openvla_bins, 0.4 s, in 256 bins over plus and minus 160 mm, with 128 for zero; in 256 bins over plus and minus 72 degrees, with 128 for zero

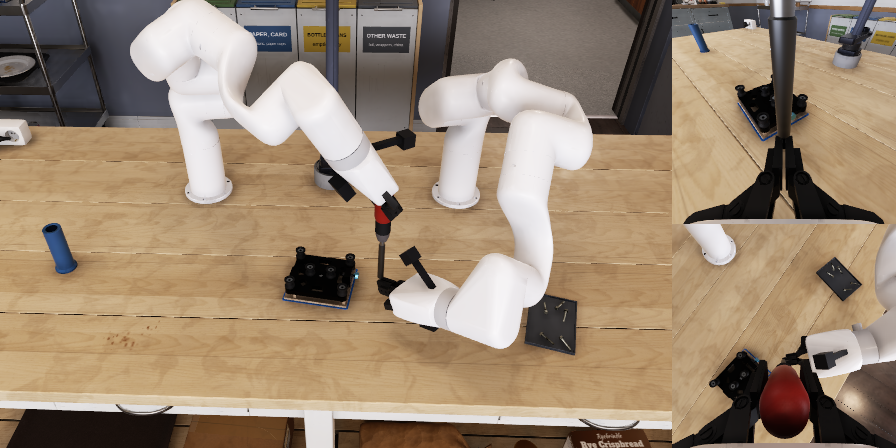R 87 -40 1071, 44 51 74, 51 54 -67, 34. L 106 127 1184, -63 -16 76, 73 -43 52, 3. Camera 936, -1 -78 -63

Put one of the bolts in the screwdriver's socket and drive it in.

128 128 128 128 128 128 0 128 128 128 128 128 128 51
